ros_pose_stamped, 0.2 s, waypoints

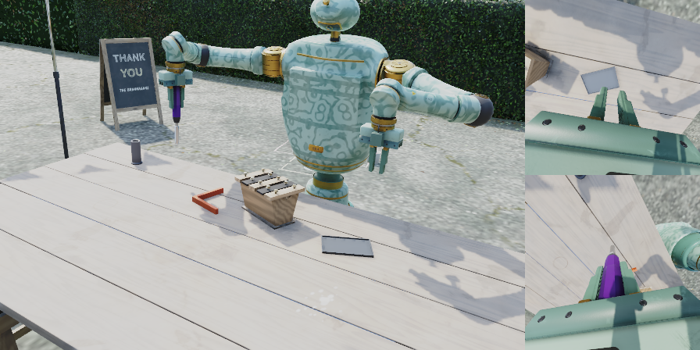R 408 -451 300, 0 -1 -100, -93 38 -1, 28. L 418 311 239, -1 0 -100, 1 100 0, 20. Base. Camera 1628 649 692, -80 -47 -38, -52 85 4
right_pose: {position: {x: 0.4082, y: -0.4509, z: 0.3003}, orientation: {x: 0.559, y: -0.829, z: 0.005, w: 0.001}}
right_gripper: {position: 0.0279}
left_pose: {position: {x: 0.4183, y: 0.3105, z: 0.2386}, orientation: {x: -0.004, y: -1.000, z: -0.002, w: 0.003}}
left_gripper: {position: 0.0196}
base: {forward: 0.0000, left: 0.0000, turn_left: 0.000}

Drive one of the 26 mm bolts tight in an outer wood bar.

right_pose: {position: {x: 0.4163, y: -0.3968, z: 0.3039}, orientation: {x: 0.559, y: -0.829, z: 0.001, w: 0.000}}
right_gripper: {position: 0.0000}
left_pose: {position: {x: 0.4181, y: 0.3107, z: 0.2386}, orientation: {x: -0.004, y: -1.000, z: -0.002, w: 0.002}}
left_gripper: {position: 0.0201}
